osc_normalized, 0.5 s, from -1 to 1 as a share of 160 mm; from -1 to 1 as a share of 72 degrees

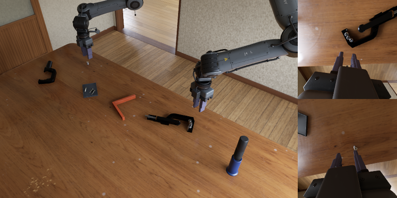R 291 -552 851, 0 0 -100, -6 -100 0, 40. L 273 215 867, 0 0 -100, -24 -97 0, 27. Base. Camera 1069 579 1664, -57 -48 -66, -64 77 0

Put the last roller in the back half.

[-0.037, -0.181, -0.198, 0.003, -0.001, 0.000, 0.15, 0.000, 0.000, 0.000, 0.000, 0.000, 0.000, 0.43, 0.000, 0.000, 0.000]
